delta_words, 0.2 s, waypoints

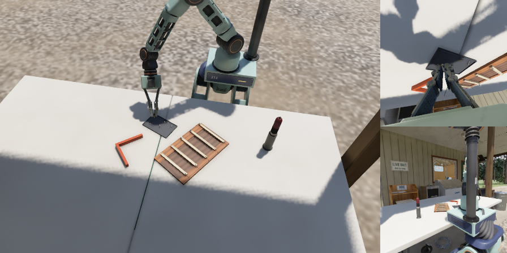R -130 986 957, 9 81 -57, 99 0 15, 6. Base. Camera 1035, 4 75 66, 100 -5 0

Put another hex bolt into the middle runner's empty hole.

R right 18 up 14 near 15 tipaway 5 ccw 4 tipleft 1 close 1 B500500500
